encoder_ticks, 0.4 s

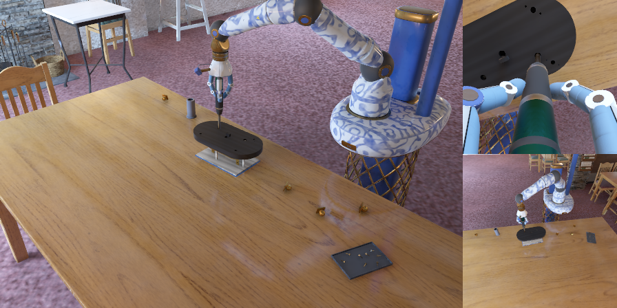R joints 29 49 -41 78 -147 -65 -117, 386 -444 240, 0 -1 -100, -74 -67 1, 20, tips 0 -25 146, 15 10 145, -10 6 145. Torso joints 595. Base. Camera 1389 662 933, -58 -61 -54, -72 69 0
2378,2600,1578,2939,374,1309,722,20,0,-25,146,15,10,145,-10,6,145,595,0,0,2048

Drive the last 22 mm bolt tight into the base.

2379,2610,1580,2937,376,1314,723,21,0,5,128,-18,-12,116,24,-14,113,595,0,0,2048
